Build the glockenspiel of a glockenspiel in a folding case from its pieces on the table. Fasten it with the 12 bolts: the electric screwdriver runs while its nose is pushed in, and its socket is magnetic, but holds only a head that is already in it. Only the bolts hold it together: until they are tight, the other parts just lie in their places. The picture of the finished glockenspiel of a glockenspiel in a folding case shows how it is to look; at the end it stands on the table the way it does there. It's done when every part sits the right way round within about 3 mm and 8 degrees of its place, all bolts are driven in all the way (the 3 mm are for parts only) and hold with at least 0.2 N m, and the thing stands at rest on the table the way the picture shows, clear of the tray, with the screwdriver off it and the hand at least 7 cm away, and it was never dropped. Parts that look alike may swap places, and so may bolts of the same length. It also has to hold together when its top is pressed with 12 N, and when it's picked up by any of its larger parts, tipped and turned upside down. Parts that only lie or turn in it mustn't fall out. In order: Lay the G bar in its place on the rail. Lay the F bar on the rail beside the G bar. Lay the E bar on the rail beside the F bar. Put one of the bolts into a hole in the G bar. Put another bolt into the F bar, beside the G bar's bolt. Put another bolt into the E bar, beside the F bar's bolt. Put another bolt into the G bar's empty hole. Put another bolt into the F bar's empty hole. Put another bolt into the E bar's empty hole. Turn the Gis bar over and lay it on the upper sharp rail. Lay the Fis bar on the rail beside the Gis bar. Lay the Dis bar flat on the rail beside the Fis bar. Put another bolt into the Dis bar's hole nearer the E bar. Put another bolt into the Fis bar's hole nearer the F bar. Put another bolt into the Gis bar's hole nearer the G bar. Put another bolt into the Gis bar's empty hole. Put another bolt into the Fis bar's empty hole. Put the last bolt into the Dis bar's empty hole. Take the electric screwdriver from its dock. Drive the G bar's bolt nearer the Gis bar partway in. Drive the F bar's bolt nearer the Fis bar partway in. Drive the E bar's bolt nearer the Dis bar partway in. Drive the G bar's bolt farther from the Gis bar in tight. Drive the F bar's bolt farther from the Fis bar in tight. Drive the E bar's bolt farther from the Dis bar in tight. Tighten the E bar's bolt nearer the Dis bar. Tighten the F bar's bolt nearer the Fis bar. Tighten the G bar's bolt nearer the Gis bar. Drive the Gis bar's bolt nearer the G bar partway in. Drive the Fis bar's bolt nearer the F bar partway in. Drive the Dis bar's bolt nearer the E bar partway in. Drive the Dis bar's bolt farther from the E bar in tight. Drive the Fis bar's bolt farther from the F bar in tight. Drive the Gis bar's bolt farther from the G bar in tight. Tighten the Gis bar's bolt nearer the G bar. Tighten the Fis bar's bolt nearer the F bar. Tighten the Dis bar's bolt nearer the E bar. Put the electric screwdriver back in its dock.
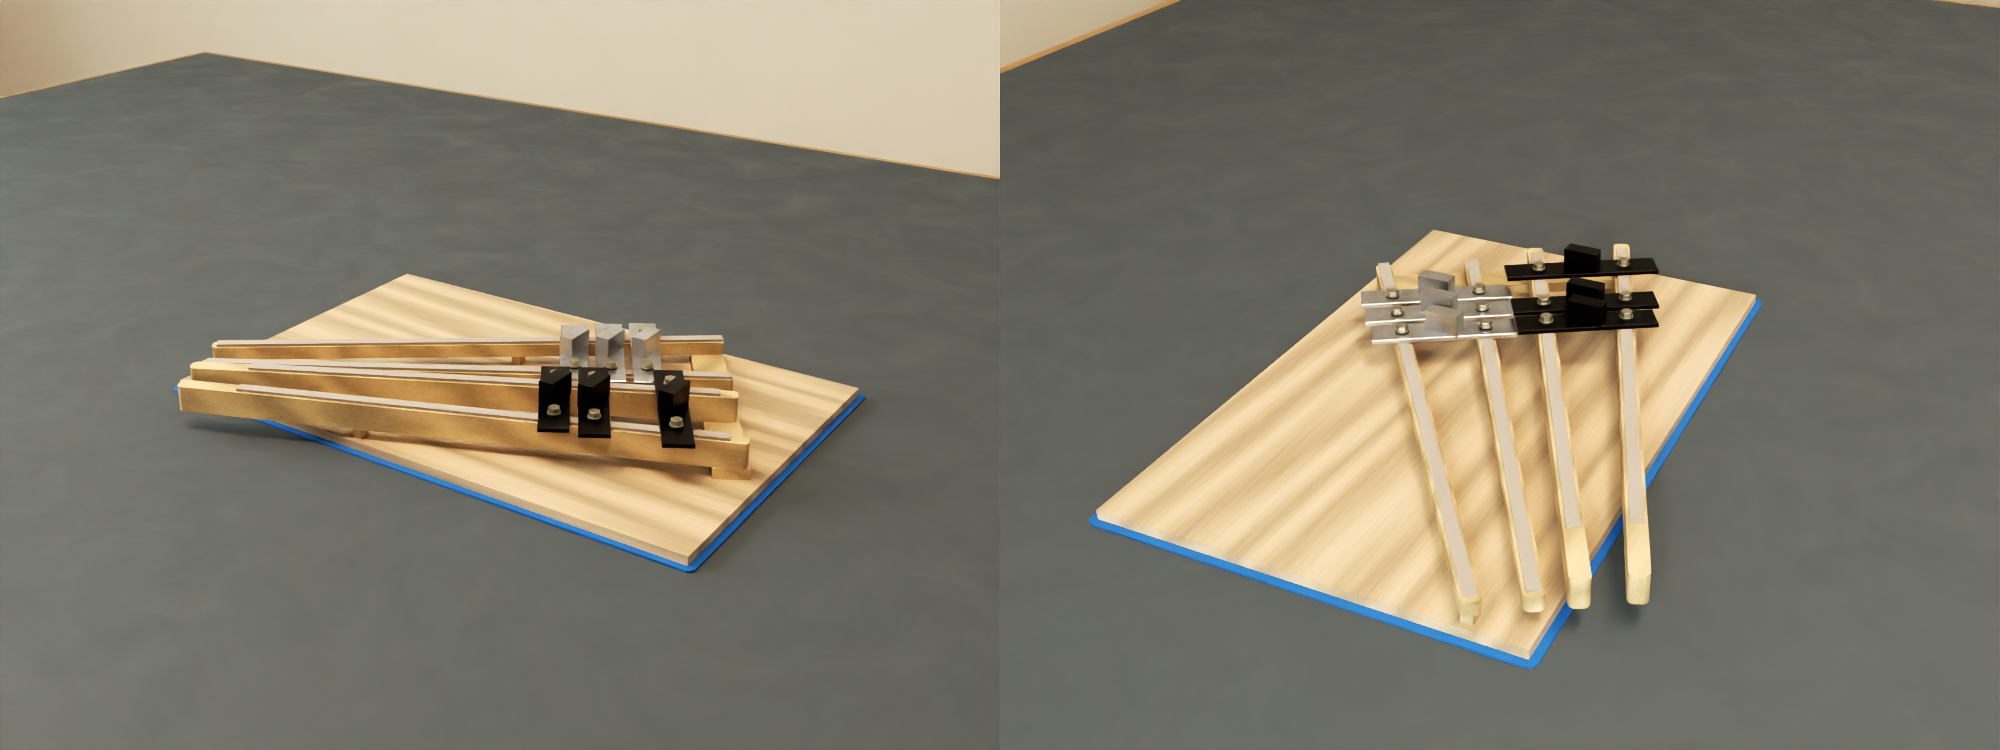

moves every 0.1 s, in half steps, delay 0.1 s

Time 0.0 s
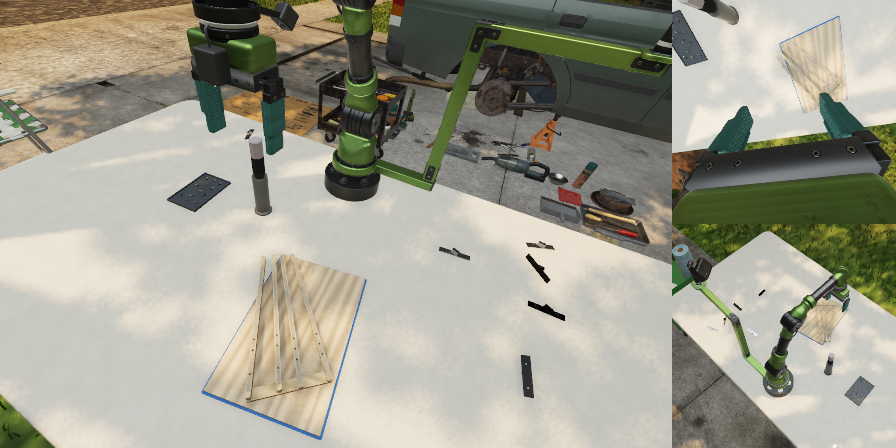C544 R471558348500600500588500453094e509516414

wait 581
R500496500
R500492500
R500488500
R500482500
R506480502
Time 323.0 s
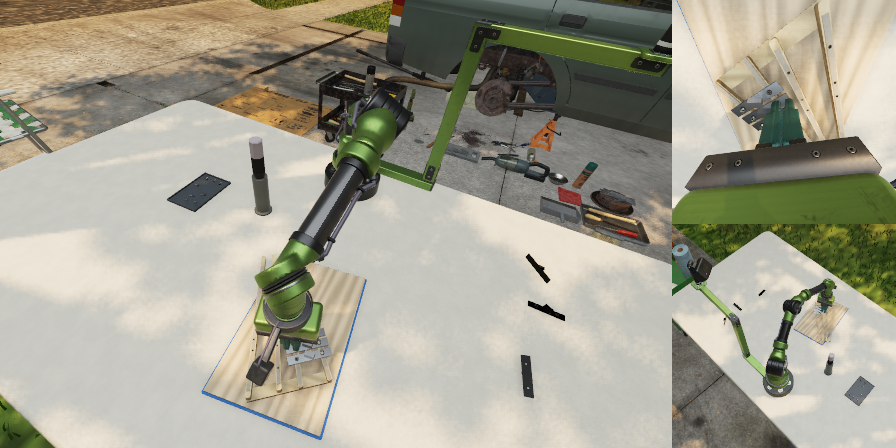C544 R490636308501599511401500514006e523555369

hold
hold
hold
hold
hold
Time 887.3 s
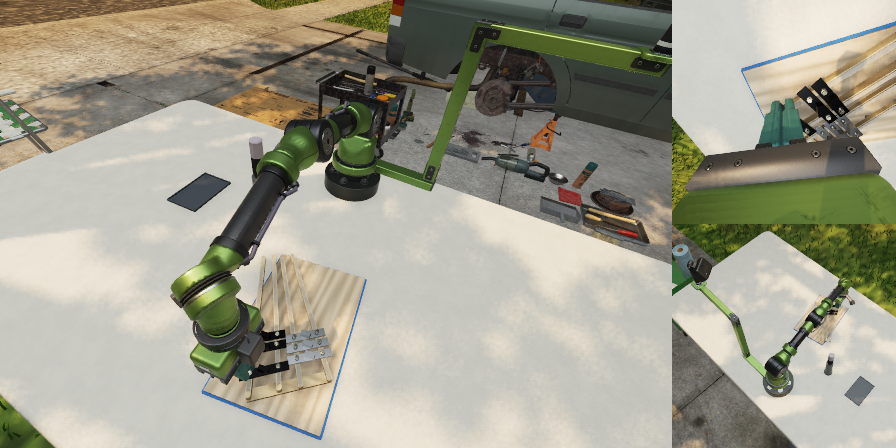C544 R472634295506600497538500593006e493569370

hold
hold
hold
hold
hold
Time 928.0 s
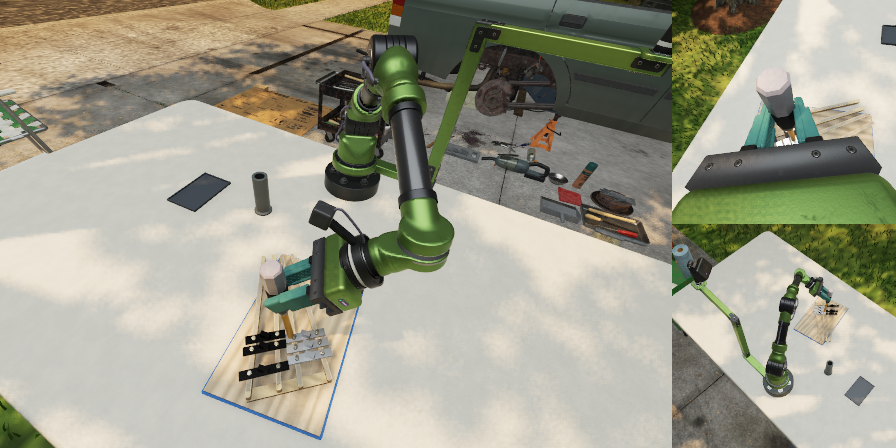C544 R484598309419559502500496600029e524537381

R500506500
R500508500
R500508500
R500512500
R500512500
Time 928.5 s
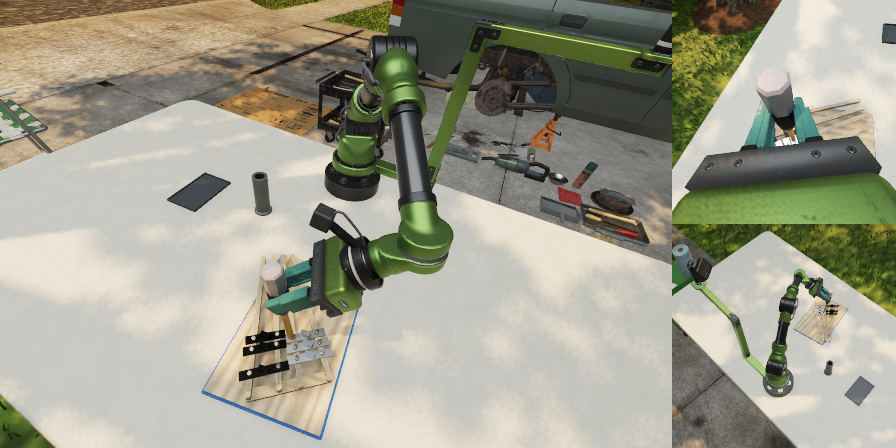C544 R484599309419559502500497600029e524537380

hold
hold
hold
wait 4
Re524500501
hold
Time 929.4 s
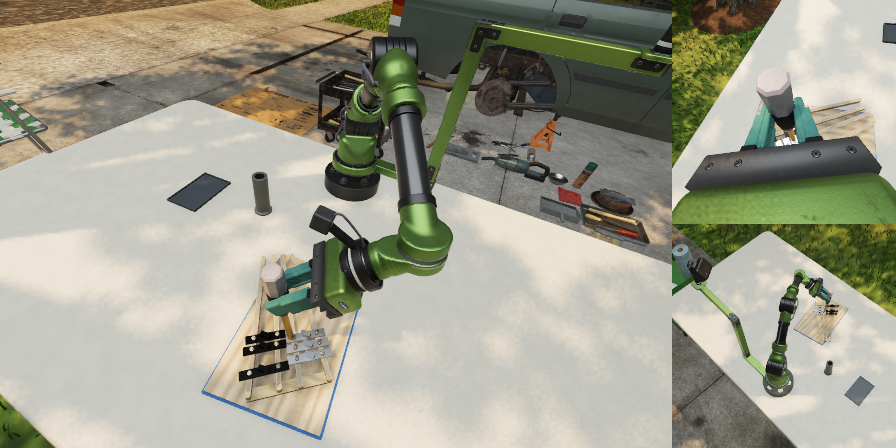C544 R484600309419559502500497600029e524537380

hold
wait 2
R500508500501500498500
R494508498502500494500
R494510498502500494500
R495510496504500495500
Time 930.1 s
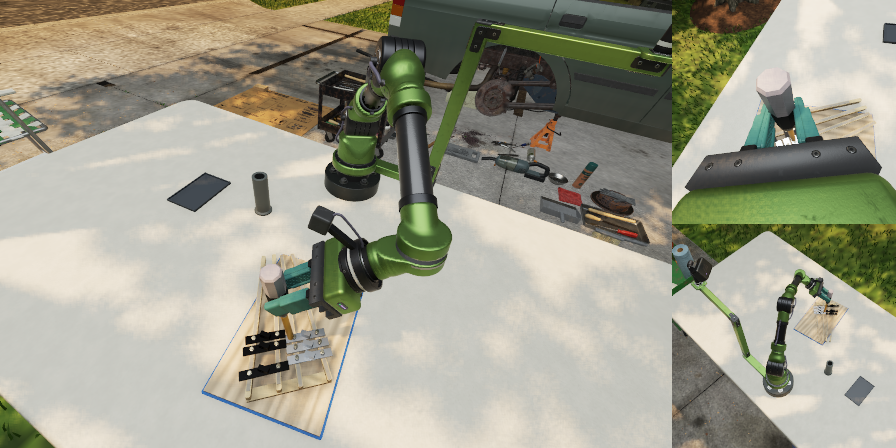C544 R483600309420560502500496600029e527538380

R494510498504500495500
hold
hold
hold
hold
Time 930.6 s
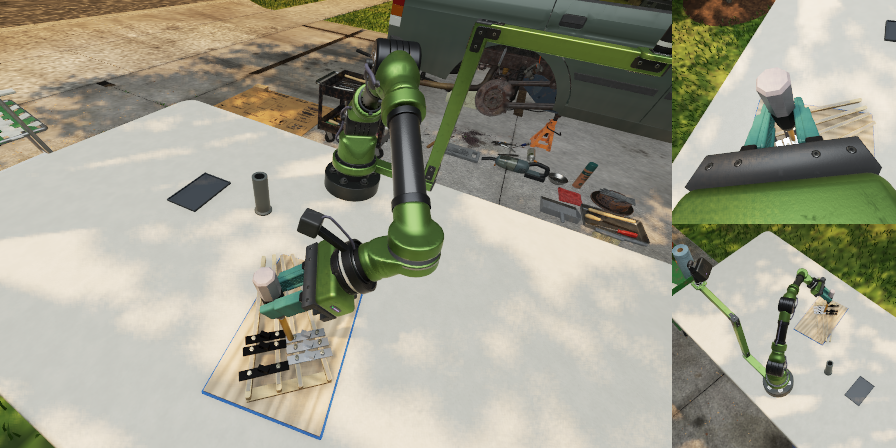C544 R482601308422562503500494600029e526538380

hold
hold
hold
hold
Re516502500
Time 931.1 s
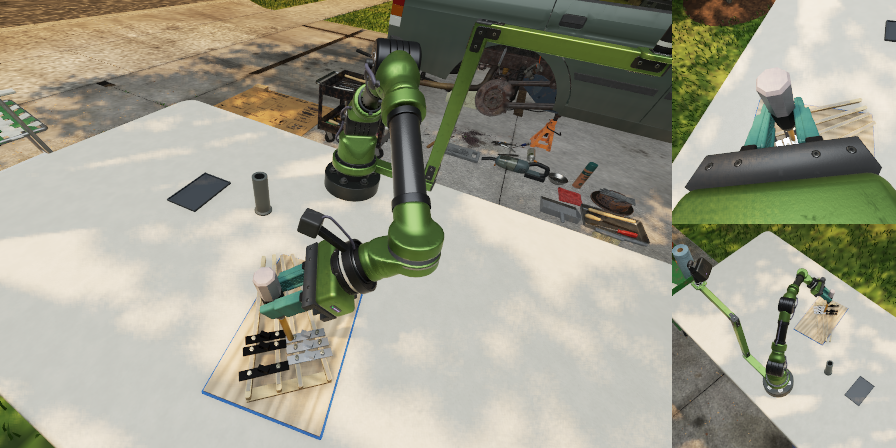C544 R482601308422562503499494600029e526538380

hold
hold
hold
R502506504499500502500
R511504506498500506500
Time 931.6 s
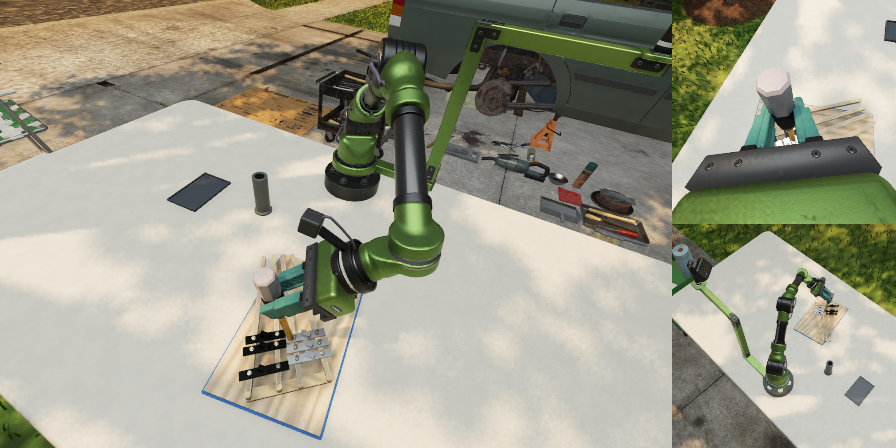C544 R482600308422562503499494600029e528538380

R520504510496500512500
R524504511495500513500
R524504511496500512500
R521506509498502509500
R517508508499502504500
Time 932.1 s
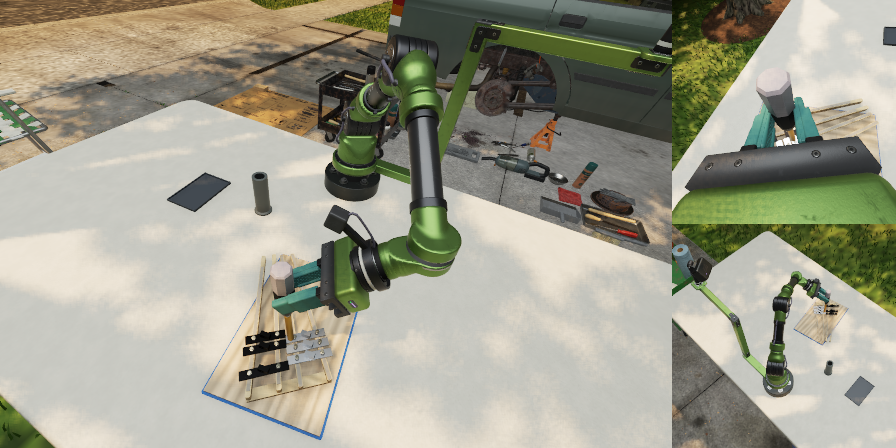C544 R486600310415553499499500600029e533537381

hold
R505508504
hold
hold
hold
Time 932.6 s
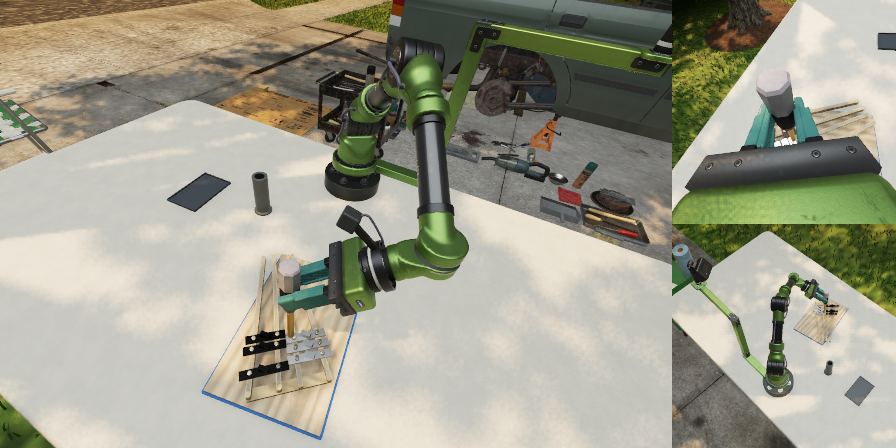C544 R487600311413549501500499600029e535538381

hold
hold
hold
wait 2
Re513500503
hold
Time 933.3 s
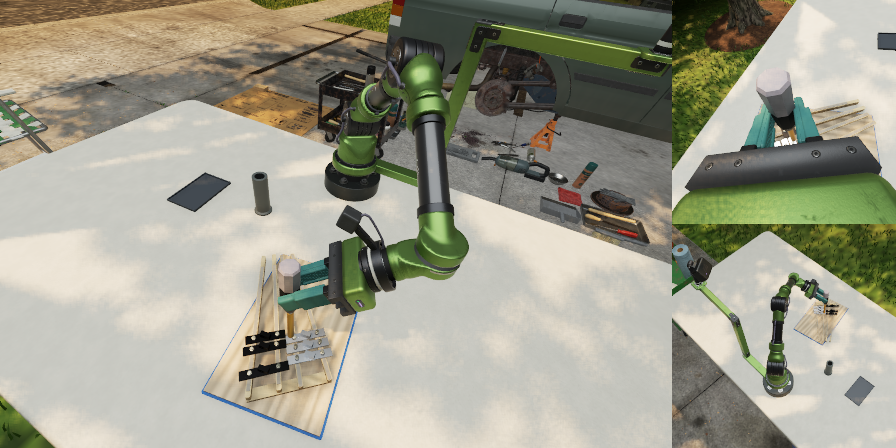C544 R487600311413549501500499600029e535538381

hold
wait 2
R506508499
R506510499
hold
hold
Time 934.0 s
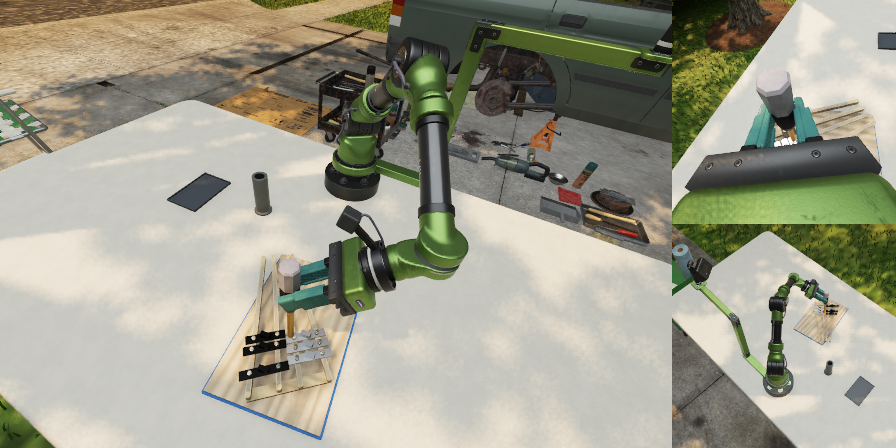C544 R487600311413549501500499600029e537538381

hold
hold
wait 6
Re504500501
hold
hold
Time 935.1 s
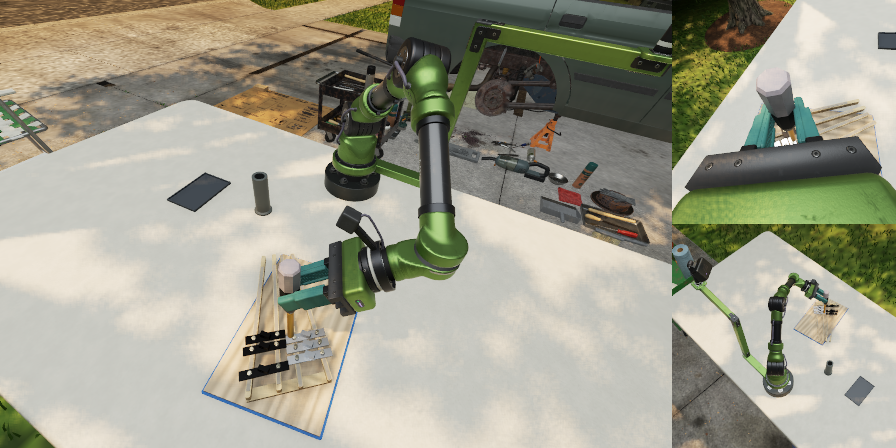C544 R487600311413549501500499600029e537538381

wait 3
R506502499
R506498499
R504496498
R504498498
hold
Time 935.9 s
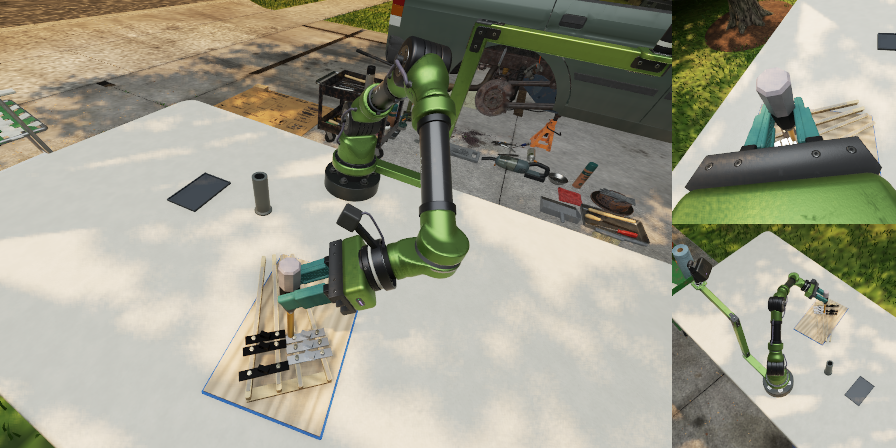C544 R487599311413549501500499600029e537538381

R507496498
hold
hold
hold
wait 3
R504500498
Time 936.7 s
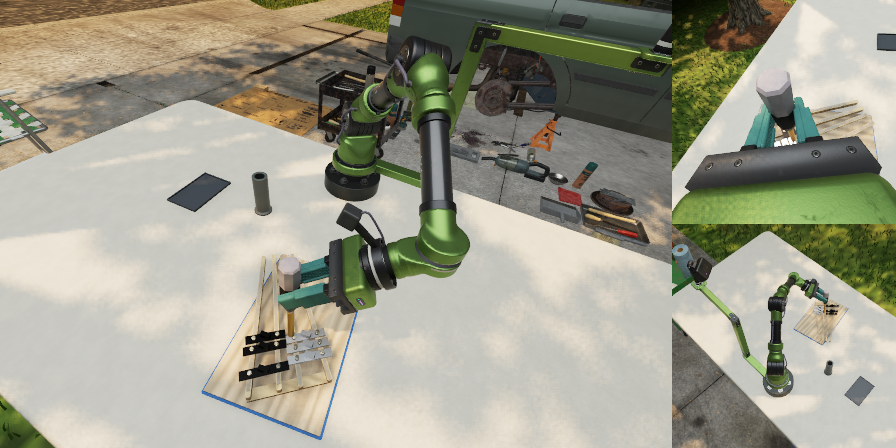C544 R488599311413550501500499600029e537538382

R504504498
R505506497
R507508498
R507510498
hold
R504508498
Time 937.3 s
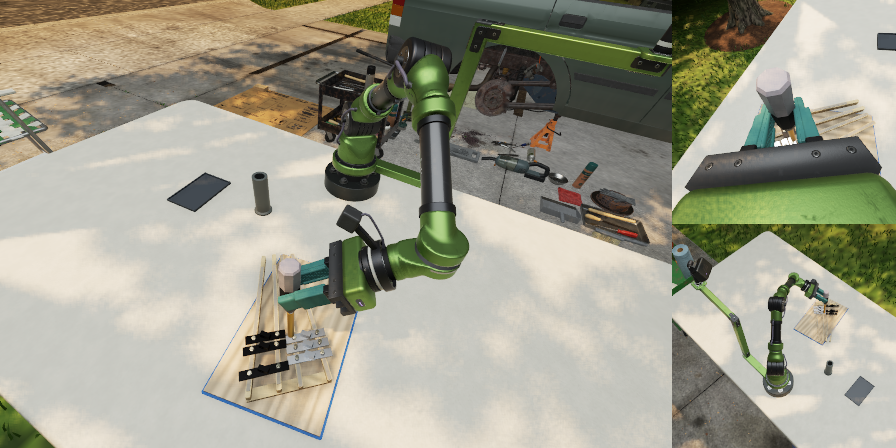C544 R488600311413549501500499600029e538538381

hold
R506508499
hold
hold
hold
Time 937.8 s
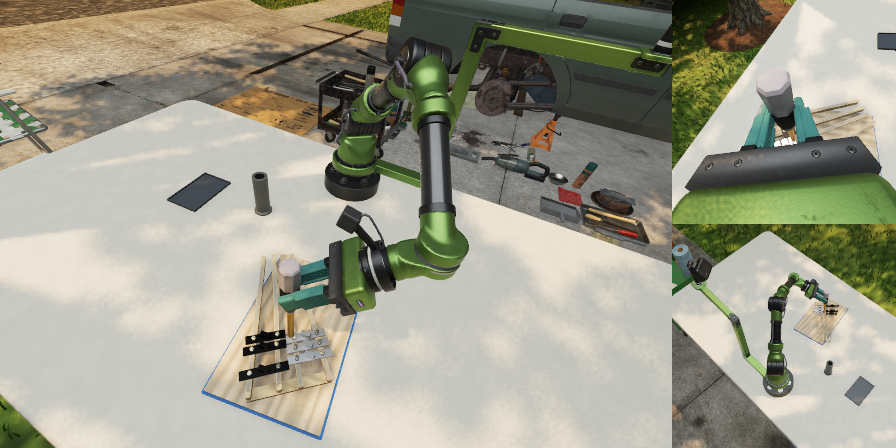C544 R488600311413549501500499600029e538538381

hold
hold
hold
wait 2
Re512502501
hold
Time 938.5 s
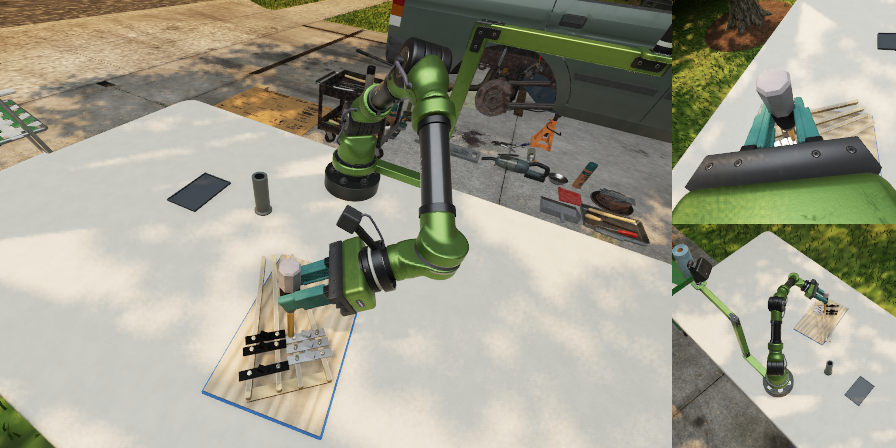C544 R487600311413549501500499600029e538538381

hold
hold
hold
hold
R504510498
hold
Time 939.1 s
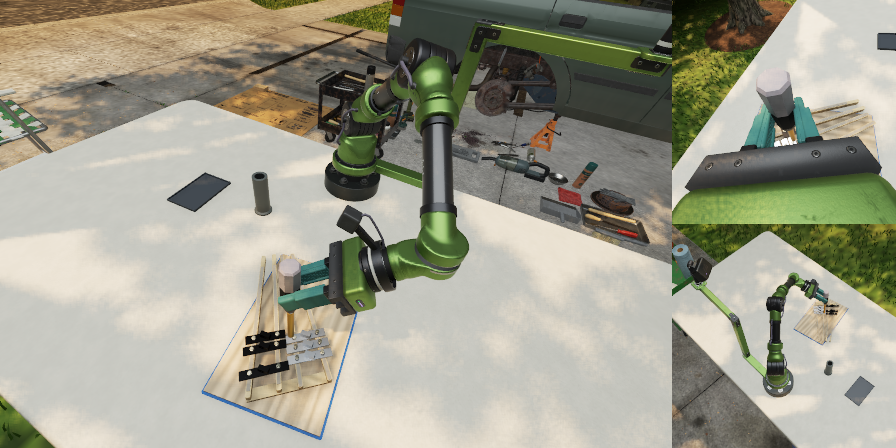C544 R488600311413549501500499600029e539539381

hold
hold
hold
hold
hold
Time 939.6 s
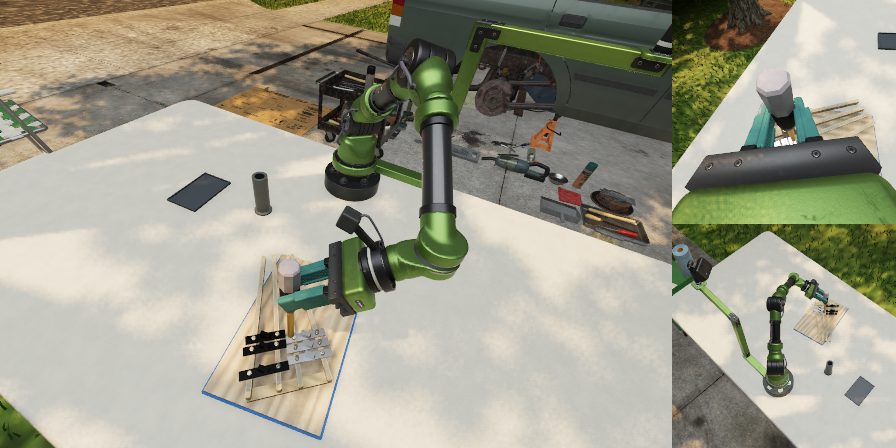C544 R487600311413549501500499600029e539539381

hold
hold
hold
hold
hold
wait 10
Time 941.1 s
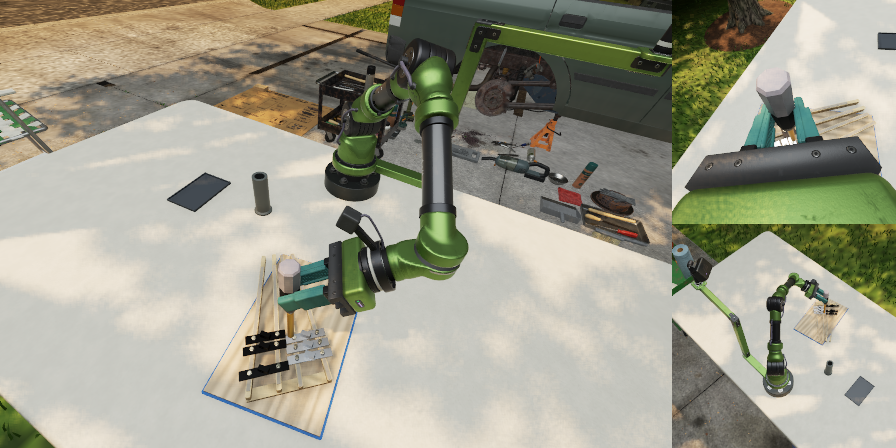C544 R487600311413549501500499600029e539539381

hold
hold
hold
hold
hold
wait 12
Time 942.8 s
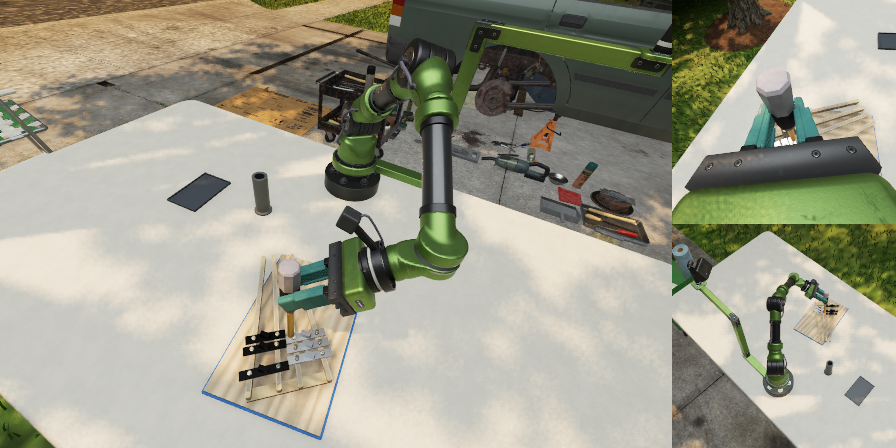C544 R487600311413549501500499600029e539539381

hold
hold
hold
hold
hold
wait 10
